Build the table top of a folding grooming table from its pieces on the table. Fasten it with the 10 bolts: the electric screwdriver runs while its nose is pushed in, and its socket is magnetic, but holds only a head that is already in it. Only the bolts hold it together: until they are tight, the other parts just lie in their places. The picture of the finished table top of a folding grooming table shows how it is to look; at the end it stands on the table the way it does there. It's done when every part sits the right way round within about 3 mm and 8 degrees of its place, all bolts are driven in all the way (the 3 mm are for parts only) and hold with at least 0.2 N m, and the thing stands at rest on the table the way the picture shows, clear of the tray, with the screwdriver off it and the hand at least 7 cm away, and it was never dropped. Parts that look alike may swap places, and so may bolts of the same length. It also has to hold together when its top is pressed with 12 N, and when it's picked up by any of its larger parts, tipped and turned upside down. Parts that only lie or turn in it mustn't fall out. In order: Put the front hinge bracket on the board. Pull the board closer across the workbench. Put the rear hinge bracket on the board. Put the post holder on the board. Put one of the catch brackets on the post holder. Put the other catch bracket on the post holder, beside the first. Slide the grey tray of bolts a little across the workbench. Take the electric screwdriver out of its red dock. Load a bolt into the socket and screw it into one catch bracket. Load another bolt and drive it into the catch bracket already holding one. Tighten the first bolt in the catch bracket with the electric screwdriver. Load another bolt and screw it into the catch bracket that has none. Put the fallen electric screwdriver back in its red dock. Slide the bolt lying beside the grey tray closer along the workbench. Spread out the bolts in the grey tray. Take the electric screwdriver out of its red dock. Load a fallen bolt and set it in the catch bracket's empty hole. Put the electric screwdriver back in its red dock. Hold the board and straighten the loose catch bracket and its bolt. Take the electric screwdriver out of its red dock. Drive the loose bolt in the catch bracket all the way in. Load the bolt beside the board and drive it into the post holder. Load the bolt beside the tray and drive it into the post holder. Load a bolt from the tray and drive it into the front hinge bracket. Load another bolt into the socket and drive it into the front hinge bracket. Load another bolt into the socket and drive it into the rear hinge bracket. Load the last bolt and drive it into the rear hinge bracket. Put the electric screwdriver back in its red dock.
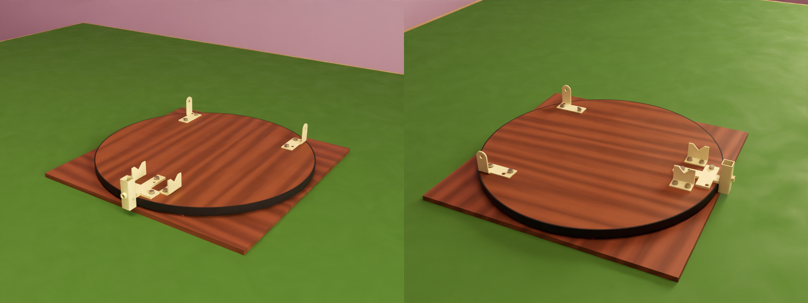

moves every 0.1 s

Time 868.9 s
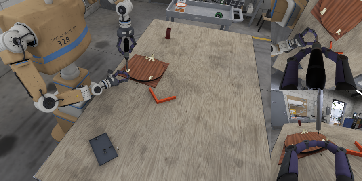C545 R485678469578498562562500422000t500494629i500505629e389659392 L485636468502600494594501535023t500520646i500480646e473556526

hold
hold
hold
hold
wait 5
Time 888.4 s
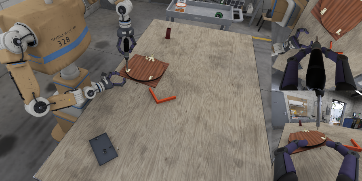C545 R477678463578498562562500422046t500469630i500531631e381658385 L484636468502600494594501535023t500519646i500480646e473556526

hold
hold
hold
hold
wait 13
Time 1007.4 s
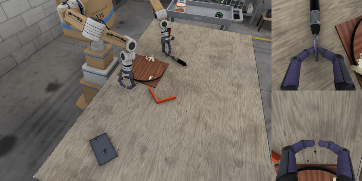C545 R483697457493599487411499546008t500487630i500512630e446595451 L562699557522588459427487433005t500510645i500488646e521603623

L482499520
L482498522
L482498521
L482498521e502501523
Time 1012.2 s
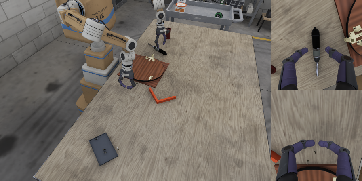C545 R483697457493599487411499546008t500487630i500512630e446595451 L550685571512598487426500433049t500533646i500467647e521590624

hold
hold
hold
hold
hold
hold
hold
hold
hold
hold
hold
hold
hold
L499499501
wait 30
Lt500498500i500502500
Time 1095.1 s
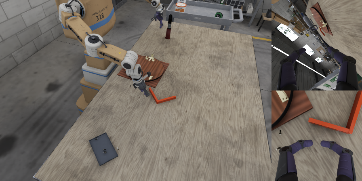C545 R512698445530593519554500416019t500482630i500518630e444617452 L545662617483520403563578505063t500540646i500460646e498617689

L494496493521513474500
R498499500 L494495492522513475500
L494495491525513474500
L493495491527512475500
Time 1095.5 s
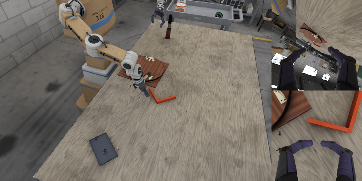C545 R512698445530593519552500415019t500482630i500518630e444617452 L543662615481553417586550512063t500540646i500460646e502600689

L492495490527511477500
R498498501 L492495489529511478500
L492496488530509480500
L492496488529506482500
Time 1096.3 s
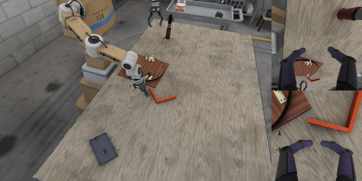C545 R512698445530593519553500415019t500482630i500518630e444617452 L539661609509598483599493509063t500540646i500460646e512579669

L497499499504500498500
L498499500
hold
hold
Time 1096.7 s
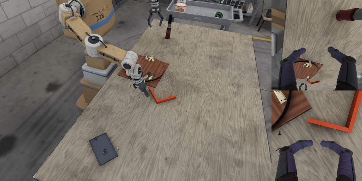C545 R512698445530593519553500415019t500482630i500518630e444617452 L539661608510599487599491509063t500540646i500460646e513578667

hold
B500497500
B500490500
B500480500
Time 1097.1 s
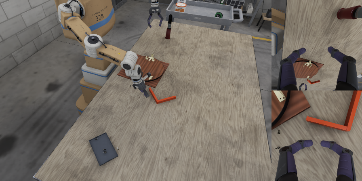C545 R511698442530594518553500415019t500482630i500518630e443617450 L538661606510599486599491509063t500540646i500460646e513578665

B500470500
B500460500
B500453500
B500445500
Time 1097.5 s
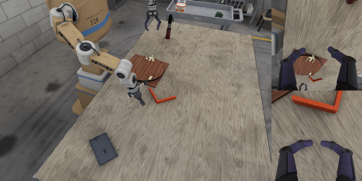C545 R504698425530593519553500415019t500482630i500518630e437617434 L531661588510599486599491509063t500540646i500460646e507578649

B500440500
B500436500
B500434499
B500432499
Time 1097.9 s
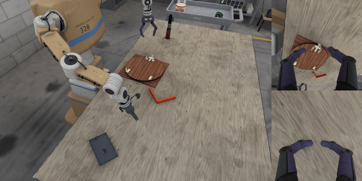C545 R495698402530593519553500415019t500482630i500518630e427617409 L522661565510599486599491509063t500540646i500460646e497578624

B500433500
B500435500
B500440500
B500446500
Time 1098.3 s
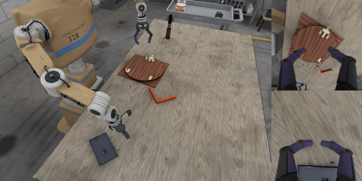C545 R484698372530593519553500415019t500482630i500518630e417617383 L511661536510599487599491509063t500540646i500460646e486578597

B500452500
B500461500
B500469500
B500480500
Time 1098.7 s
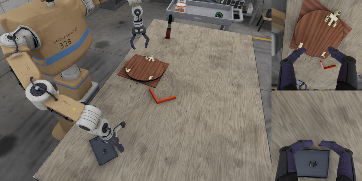C545 R478698357530593519553500415019t500482630i500518630e410617366 L505661521510599487599491509063t500540646i500460646e480579581

B500491500
hold
hold
hold
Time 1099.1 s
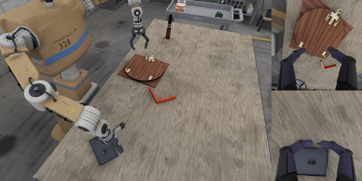C545 R478698357530593519553500415019t500482630i500518630e410617364 L505661520510599486599491509063t500540646i500460646e479579579

hold
hold
hold
hold
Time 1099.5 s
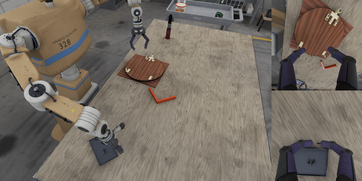C545 R478698357530593519553500415019t500482630i500518630e410617364 L505661520510599486599491509063t500540646i500460646e479578579

hold
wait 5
R498498501
R497498496 L497498496
R495499492499500499500 L495498491
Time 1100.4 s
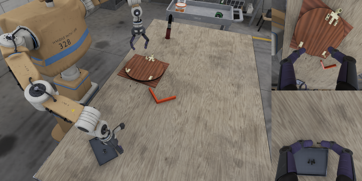C545 R477698356530593519553500415019t500482630i500518630e410616364 L504661519510599486599491509063t500540646i500460646e479578578

R495499494 L495499492
hold
hold
hold
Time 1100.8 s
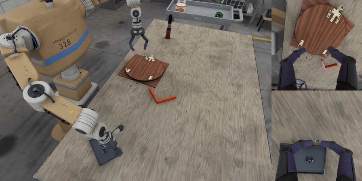C545 R477698354531593518553499415019t500482630i500518630e409616363 L503661517510599486599491509063t500540646i500460646e480578576

hold
hold
hold
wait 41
R499503501
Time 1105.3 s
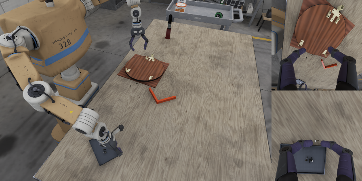C545 R477698354531593518553499415019t500482630i500518630e409616363 L503661517510599486599491509063t500540646i500460646e480578577

R499509501
R499510501501501501500
R499507501
R499504502
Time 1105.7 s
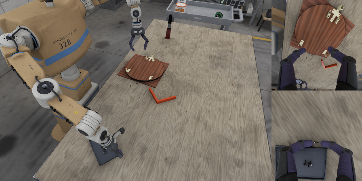C545 R477702354530593519552501415019t500482630i500518630e414618368 L503661517510599486599491509063t500540646i500460646e480578576

R498504502
hold
hold
R497499502t500503500i500498500
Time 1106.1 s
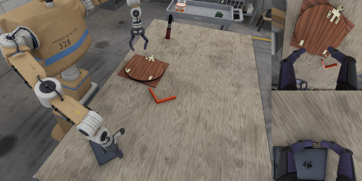C545 R477704354530593519552500415019t500482630i500518630e415618369 L503661517510599486599491509063t500540646i500460646e480578577

Rt500506500i500495500
hold
Ri500495500
Rt500503500i500495500
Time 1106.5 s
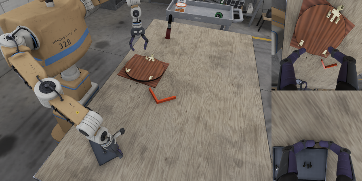C545 R477704354530593519552500414009t500487630i500513630e415618369 L503661517510599486599491509063t500540646i500460646e480578576

hold
Rt500499499i500499499
Rt500499499i500498498
Rt500501499i500496498
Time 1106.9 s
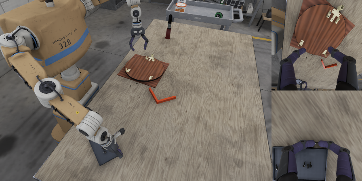C545 R477704354530593519552500414008t500487629i500512630e415618369 L503661517510599486599491509063t500540646i500460646e480578576

R497499505
R496498508
R494498510
R494498511
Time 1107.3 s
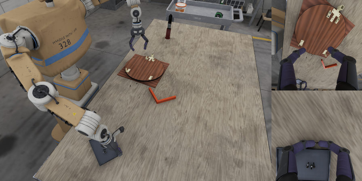C545 R476704356530594518552500414007t500488629i500512630e411620366 L503661517510599486599491509063t500540646i500460646e480578577

R494498512
R494498513
R493498513
R493498513
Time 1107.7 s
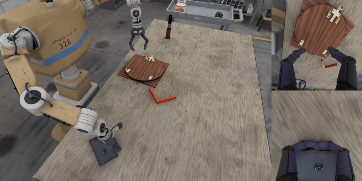C545 R474704361530594518552500414007t500488629i500512631e404622362 L503661517510599486599491509063t500540646i500460646e480578577

R492499513
R492499513
R492499512
R493499513
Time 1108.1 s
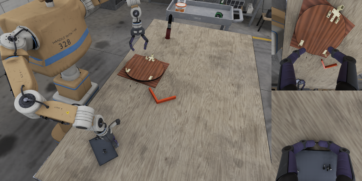C545 R471704367530593518552500414007t500488629i500512631e400624360 L503661517510599486599491509063t500540646i500460646e480578577

R493498513
R492498513
R491498512
R492497512
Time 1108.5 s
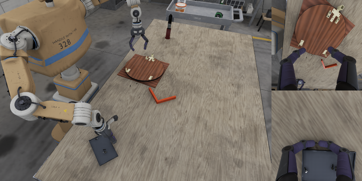C545 R468704371530593518552500414007t500488629i500512631e396626358 L503661517510599486599491509063t500540646i500460646e480578576

R492498513t500501500
R492498512
R492499512
R493499513
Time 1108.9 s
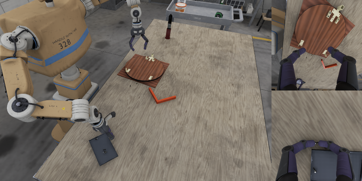C545 R465704377530593518552500414007t500488629i500512631e393627357 L503661517510599486599491509063t500540646i500460646e480578576

R494499512
R493499512
R493499513i500496498
R493498513
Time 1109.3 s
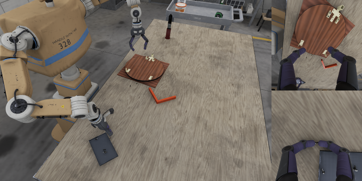C545 R462704382530593519552500414007t500488629i500511631e391628357 L503661517510599486599491509063t500540646i500460646e480578576

R493498513
R492499513
R493499511
R496499507
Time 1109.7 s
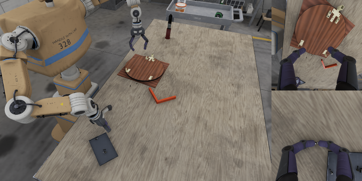C545 R460703387530593519552500414007t500488629i500511631e390630357 L503661517510599486599491509063t500540646i500460646e480578576

R498499504t500501500i500498499
Rt500501500i500499500
Rt500498500i500502500
Rt500495500i500504500
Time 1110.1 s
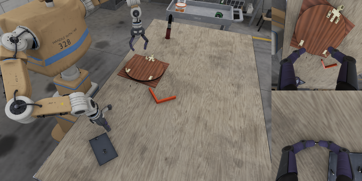C545 R459704388530593519552500414008t500488630i500512631e390630357 L503661517510599486599491509063t500540646i500460646e480578576

Rt500492500i500508499
Rt500495500i500506500
hold
hold
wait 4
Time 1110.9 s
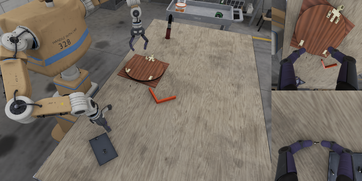C545 R460704388530593519552500414021t500481630i500519631e390630357 L503661517510599486599491509063t500540646i500460646e480578576

R498495500
R498490500
R499487500
R499485500
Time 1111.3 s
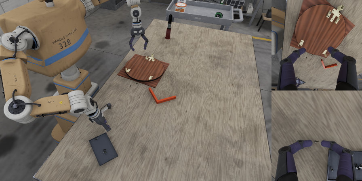C545 R459700388530593519552500414021t500481630i500519631e390628357 L503661517510599486599491509063t500540646i500460646e480578576

R499488500
R499494500
hold
hold
hold
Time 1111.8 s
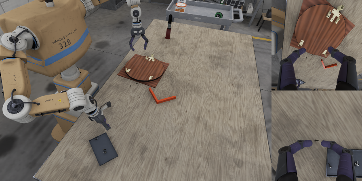C545 R459698387530593519552500414021t500481630i500519631e390627356 L503661517510599486599491509063t500540646i500460646e480578576

hold
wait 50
R499498500499498500500t500501501i500499500
R498498498498492500500
R496499495496485500500t500501500
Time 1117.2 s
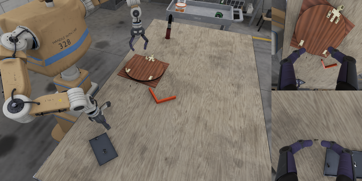C545 R459698387529594519559499419020t500481630i500518631e390627356 L503661517510599486599491509063t500540646i500460646e480578576

R494499490494478500500
R493499488492471500500e507484496
R491498486491466500500
R490497484490463501500e510479498
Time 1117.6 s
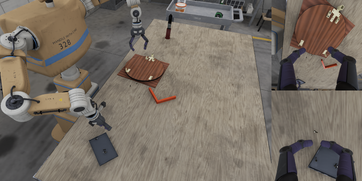C545 R456698382522596519585491448019t500482630i500518631e392622355 L503661517510599486599491509063t500540646i500460646e480578576

R490498484489462502500e513477499
R490498484490462502500e514479501
R489498483490462503500e514480502
R489497483490463503500
